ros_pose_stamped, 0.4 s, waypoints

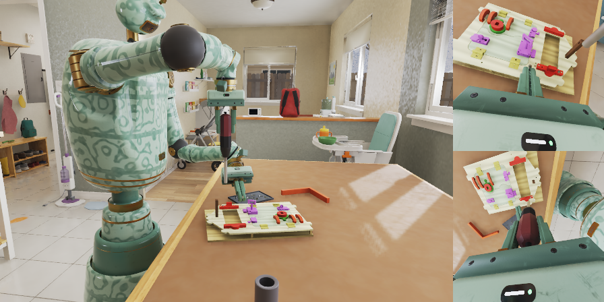R 395 -80 288, 0 0 -100, -97 -26 0, 34. L 444 -27 48, 28 -77 -57, -94 -34 0, 2. Base. Camera 536 -992 410, -15 97 -20, 99 15 0
right_pose: {position: {x: 0.3946, y: -0.0796, z: 0.2880}, orientation: {x: -0.794, y: 0.608, z: 0.000, w: 0.003}}
right_gripper: {position: 0.0343}
left_pose: {position: {x: 0.4437, y: -0.0270, z: 0.0475}, orientation: {x: 0.727, y: -0.509, z: 0.377, w: 0.265}}
left_gripper: {position: 0.0018}
base: {forward: 0.0000, left: 0.0000, turn_left: 0.000}

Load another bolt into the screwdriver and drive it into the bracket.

right_pose: {position: {x: 0.4656, y: -0.0550, z: 0.3094}, orientation: {x: -0.794, y: 0.608, z: -0.001, w: 0.003}}
right_gripper: {position: 0.0244}
left_pose: {position: {x: 0.4333, y: -0.0105, z: 0.0907}, orientation: {x: 0.702, y: -0.558, z: 0.382, w: 0.224}}
left_gripper: {position: 0.0003}
base: {forward: 0.0000, left: -0.0004, turn_left: 0.000}
